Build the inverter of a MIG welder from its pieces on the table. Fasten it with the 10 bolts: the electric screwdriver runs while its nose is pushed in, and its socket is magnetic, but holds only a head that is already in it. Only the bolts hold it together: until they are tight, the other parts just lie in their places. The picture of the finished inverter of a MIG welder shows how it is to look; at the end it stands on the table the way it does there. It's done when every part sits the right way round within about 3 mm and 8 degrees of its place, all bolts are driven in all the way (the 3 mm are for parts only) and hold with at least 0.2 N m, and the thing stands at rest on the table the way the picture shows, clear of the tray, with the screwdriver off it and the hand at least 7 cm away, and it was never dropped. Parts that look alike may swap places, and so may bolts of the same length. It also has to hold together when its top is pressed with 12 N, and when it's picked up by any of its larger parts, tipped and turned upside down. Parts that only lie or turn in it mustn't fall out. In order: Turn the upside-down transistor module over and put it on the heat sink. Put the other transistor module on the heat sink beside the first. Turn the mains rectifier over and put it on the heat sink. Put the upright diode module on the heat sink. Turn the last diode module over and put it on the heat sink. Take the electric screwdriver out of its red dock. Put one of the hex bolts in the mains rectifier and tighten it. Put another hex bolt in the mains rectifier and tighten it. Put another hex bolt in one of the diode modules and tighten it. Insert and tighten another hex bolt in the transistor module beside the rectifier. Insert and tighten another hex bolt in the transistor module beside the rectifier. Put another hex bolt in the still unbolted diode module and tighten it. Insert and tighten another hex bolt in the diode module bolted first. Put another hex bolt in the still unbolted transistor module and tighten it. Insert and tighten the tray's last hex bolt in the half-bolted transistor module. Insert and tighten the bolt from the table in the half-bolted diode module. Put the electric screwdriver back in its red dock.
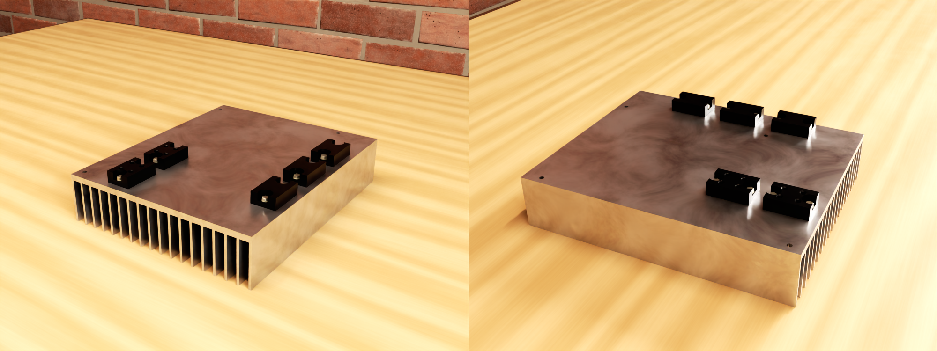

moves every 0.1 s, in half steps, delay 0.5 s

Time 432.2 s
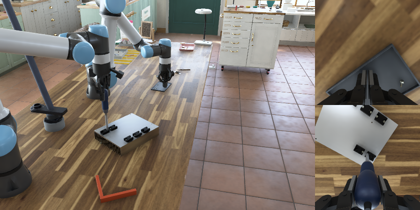C527 R441638540499600498476498403034 L515690692501600500413501451003

R500508500 L489470532505500503500
L491480529
L496488520503500503500
L498496510
hold
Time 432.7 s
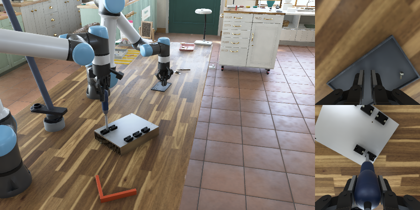C527 R441639540499600499476499403034 L514688695501600500413501451011

hold
hold
hold
hold
hold
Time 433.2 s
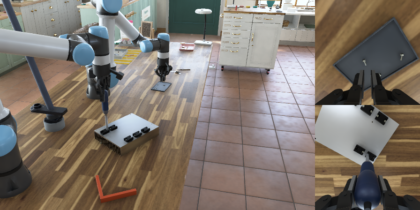C527 R441639540499600499476498403034 L512683701499600504413501451011

hold
hold
hold
hold
hold
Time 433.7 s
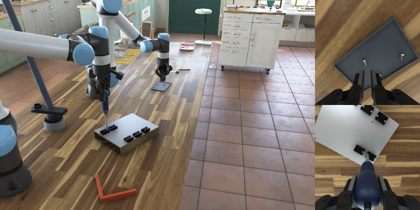C527 R441639540499600499476498403034 L512683701499600504413501451011

hold
hold
hold
hold
hold
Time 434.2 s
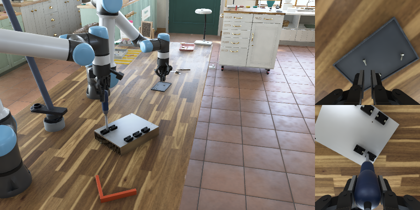C527 R441639540499600499476498403034 L512683701499600504413501451011

hold
hold
hold
R500506500 L505504495500486500500
R500508500 L512510490500470500500
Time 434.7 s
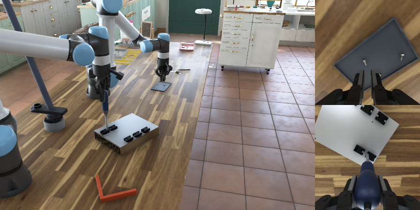C527 R441639540499600499476498403034 L512683701499600504413501451011

R498508500 L517514487500464500500
L517514487500464500500
L515516489500474500500
L510518490
L504516493
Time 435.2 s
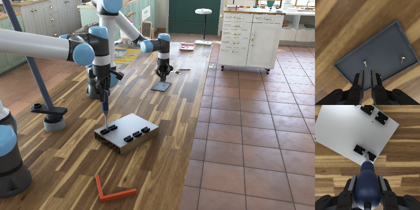C527 R441639540499600499476498403034 L513684701498600503417500445011

L500512498
R498506500 L502508502
L500508502
L500506500
R500508500 L500504500
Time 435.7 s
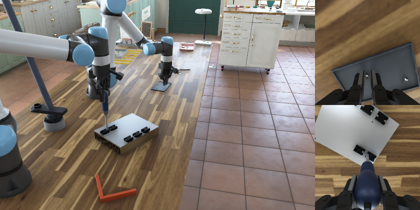C527 R440639540500600499476499403034 L517688697497600503431500428011

L500502500
L500502500500500500496
hold
R498506500
hold
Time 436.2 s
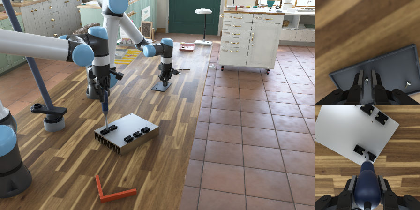C527 R440639540500600499476499403034 L517691698497600503431500428011

hold
hold
hold
hold
hold
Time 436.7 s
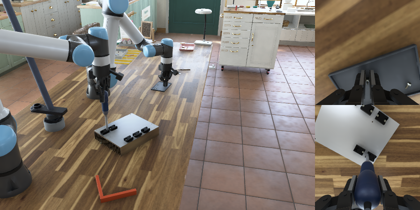C527 R440640540500600499476499403034 L517691698497600503431500428006

hold
hold
R500506500
hold
R500508500
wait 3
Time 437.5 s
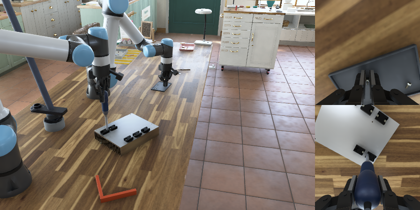C527 R440640540500600499476499403034 L517691698497600503431500428006

hold
hold
hold
hold
hold
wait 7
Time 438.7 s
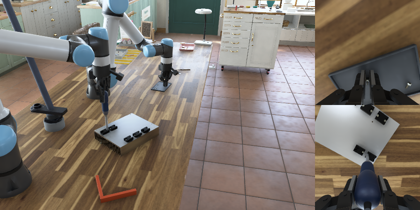C527 R440640540500600498476498403034 L517691698497600503431500428006

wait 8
R498504500 L500496500
R498496500 L500490500
R498486500 L498480498500502500500
R500474498 L493468486500506502500
R500462498 L487460466498514508500
R500468500 L478466444499526514500
